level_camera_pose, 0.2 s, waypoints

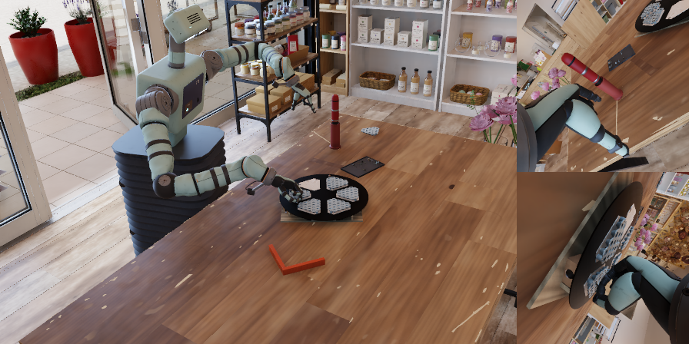R 70 955 1517, 49 49 -72, 77 15 62, 0, tips 15 34 90, 16 45 91, 5 37 57. L 134 862 2099, 0 100 1, -88 0 48, 61, tips 13 11 103, 13 -89 104, 5 -37 62. Base. Camera 1007, -3 48 88, 100 7 0
R518739629549549428577515562000t500500500i500500500m500500500 L534715775500600501412500548061t500500500i500500500m500500500 B500500500

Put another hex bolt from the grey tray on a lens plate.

Rt500502499i500499499 L534715775501600501412500548061
